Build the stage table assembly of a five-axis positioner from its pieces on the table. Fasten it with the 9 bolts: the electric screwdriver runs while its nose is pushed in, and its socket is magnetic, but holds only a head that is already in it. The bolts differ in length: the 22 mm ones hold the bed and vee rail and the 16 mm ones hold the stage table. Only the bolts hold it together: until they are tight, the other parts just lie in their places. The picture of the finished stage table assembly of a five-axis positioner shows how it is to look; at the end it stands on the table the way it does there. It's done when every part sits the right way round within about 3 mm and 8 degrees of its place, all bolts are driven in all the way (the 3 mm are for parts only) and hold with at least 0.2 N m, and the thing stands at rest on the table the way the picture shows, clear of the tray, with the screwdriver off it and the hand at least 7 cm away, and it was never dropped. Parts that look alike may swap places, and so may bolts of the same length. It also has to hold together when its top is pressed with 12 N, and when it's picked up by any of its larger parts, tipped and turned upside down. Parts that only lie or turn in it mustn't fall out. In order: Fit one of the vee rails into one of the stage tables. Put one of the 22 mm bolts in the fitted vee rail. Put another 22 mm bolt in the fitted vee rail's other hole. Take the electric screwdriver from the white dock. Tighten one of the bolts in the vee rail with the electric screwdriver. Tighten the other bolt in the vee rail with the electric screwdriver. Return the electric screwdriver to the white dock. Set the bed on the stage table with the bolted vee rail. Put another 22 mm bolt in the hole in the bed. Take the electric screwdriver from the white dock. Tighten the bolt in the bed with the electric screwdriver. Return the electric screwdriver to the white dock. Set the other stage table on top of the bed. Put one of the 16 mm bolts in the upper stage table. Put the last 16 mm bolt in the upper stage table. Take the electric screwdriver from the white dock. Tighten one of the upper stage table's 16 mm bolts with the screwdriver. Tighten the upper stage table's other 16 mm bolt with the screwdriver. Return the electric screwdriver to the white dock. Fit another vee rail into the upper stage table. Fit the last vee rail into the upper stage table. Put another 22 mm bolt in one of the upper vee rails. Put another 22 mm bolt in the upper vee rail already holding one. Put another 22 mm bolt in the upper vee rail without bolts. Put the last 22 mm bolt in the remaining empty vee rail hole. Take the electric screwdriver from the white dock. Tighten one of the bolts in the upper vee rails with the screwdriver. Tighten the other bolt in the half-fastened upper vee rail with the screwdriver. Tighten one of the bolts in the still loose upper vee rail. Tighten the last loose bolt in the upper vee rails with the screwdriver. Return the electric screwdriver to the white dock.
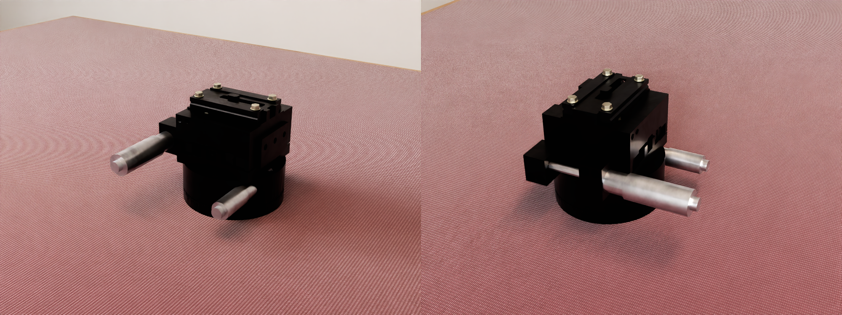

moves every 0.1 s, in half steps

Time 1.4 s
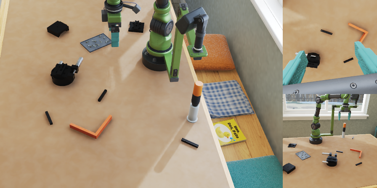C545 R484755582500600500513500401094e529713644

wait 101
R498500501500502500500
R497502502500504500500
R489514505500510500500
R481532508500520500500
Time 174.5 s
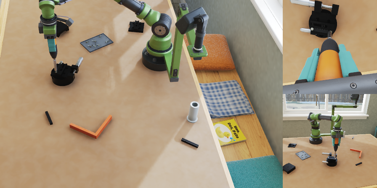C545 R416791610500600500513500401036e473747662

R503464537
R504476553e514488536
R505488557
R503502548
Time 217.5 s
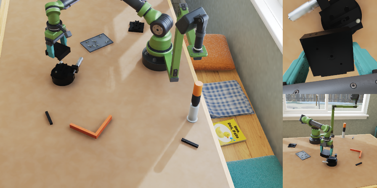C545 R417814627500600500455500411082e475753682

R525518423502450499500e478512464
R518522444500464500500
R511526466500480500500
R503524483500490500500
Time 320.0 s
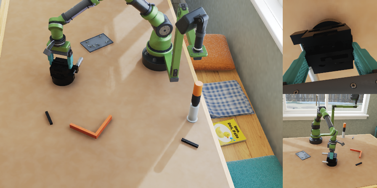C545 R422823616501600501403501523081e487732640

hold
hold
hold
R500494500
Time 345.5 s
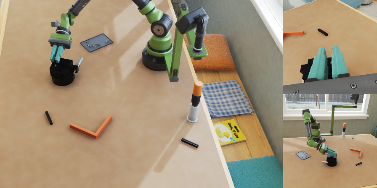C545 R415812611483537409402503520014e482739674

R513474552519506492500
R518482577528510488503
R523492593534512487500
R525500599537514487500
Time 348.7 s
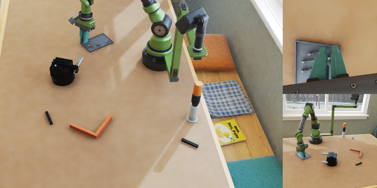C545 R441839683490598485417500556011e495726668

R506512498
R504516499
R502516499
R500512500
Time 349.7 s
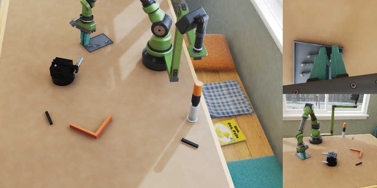C545 R441842683490598485417500556008e493727669

hold
hold
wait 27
R502498499
R502490499
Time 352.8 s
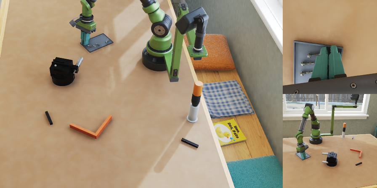C545 R441842683490598485417500556007e493727669

R498472494496498501500
R496450486491496501500
R493432471481490503500
R489422452468482507500
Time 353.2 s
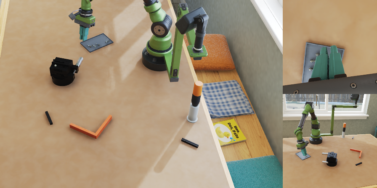C545 R440832679489597478415503553007e498724668

R485424435456476510500
R480430424446472512500
R480440417440468514500e491516544
R480448412438466515500
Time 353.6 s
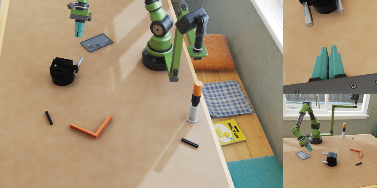C545 R436816661490577437405511529007e501724674

R480458410438466515500
R483466410437468513500
R485474413437468513500
R482478416438468515500
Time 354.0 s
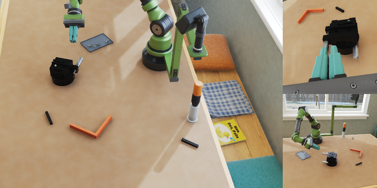C545 R432809642503540408400507499007e491734684

R482484416440468514500
R483492420440468514500
R487500427444470513500
R489508433450474512500
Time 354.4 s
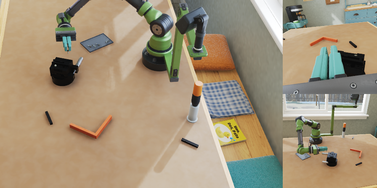C545 R429807626524500403403491476007e477756690

R492516448462480508500
R495522467476488504500
R499522484489494502500
R501516494
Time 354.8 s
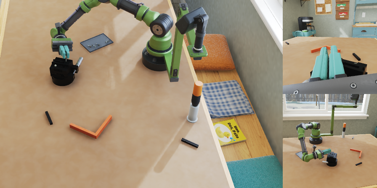C545 R428811619532486406406484470007e469772689

R500510500500500500500
hold
R501504502
hold
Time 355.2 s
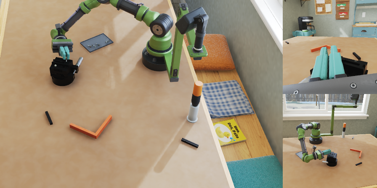C545 R428813619532486406406484470007e469773689

R500504500
R500502500
hold
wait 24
R500502500
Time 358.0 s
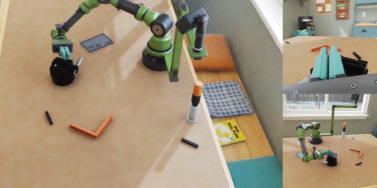C545 R428813619532486406406484470007e469773689

hold
R500504500
R500504500
R500504500
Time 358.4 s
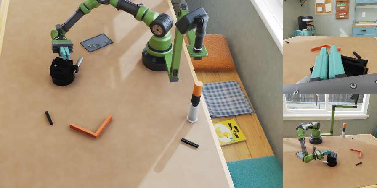C545 R428814619532486406406484470007e469774689

hold
R500502500
R500502500
R500502500
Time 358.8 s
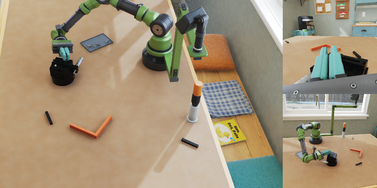C545 R428814619532486406406484470007e469774689

R500502500
R500502500
R500502500
R500502500
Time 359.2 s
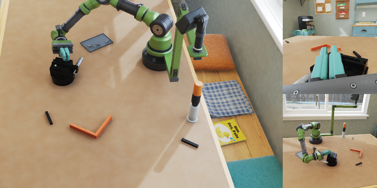C545 R428815619532486406406484470007e469775688

hold
hold
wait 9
R500500500500500500514
R500500500500500500507
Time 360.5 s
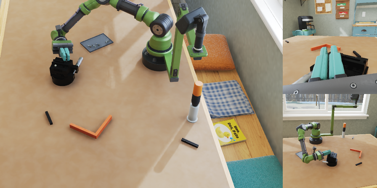C545 R428815619532486406406484470007e469775688

hold
hold
hold
R500494500
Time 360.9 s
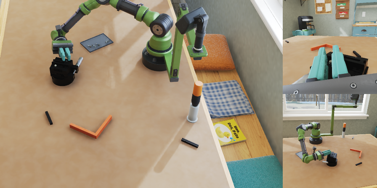C545 R428815619532486406406484470014e469775688

R502486499
R506472491502498503500
R508458480504496507500
R517452460509492513500
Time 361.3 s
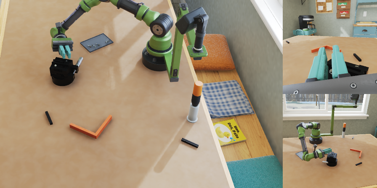C545 R429809617534488407407482468014e470769688

R527454439514488522505
R537460422521484527500e512430456
R546464414523482530511
R552470412523480530500
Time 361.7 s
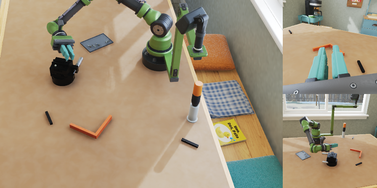C545 R437800602544508411416470455014e472754678

R556476412524480532518
R561482416524480532500
R566482419524480532506
R570486424522480533500
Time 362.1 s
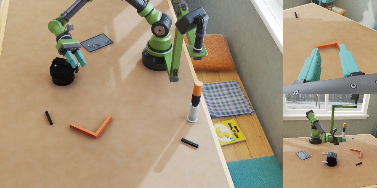C545 R448796585552532420430463439038e479740664

R573490429522482533506
R576494437524482532500
R578496443524480532507
R579496449524480532500
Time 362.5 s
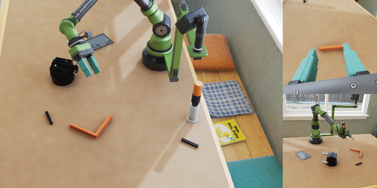C545 R464794570551557436450460424051e490728652

R579496452523482530506
R581498455523482530500
R583500459523482530500
R586502464523482530500
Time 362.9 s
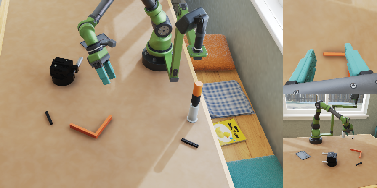C545 R484794559541580457473466410057e503721643

R588504470522482529500
R589506474522482529500
R588508477520482530505
R590508483520482530500
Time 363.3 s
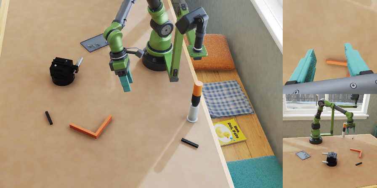C545 R501795554529592474490476403057e513718637

R593508488522482529500
R595514491521484527500
R595524494519484525500
R582530496516486520500
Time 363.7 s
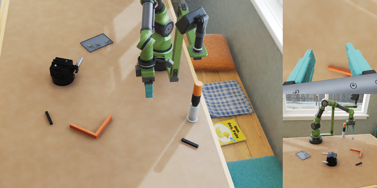C545 R523798551508600494508493401062e520719629

R565530500511490517500
R550526503507496510500
R541518507502498503503
R533512507
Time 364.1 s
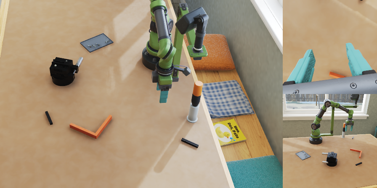C545 R535804551499600500513500401062e524720624

R529508504
R517504501
R506500501500500500494
hold
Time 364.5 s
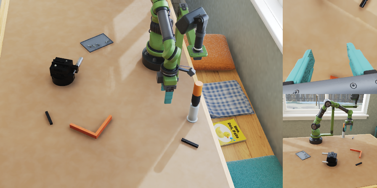C545 R539805552499600500513500401065e525720623

R500500500
hold
hold
hold
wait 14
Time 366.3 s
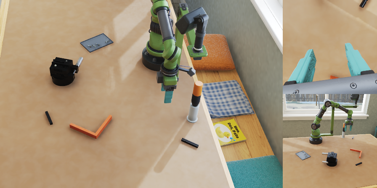C545 R539805552499600500513500401059e525720623

Re479506497
Re461512492
Re454516492
Re453518491
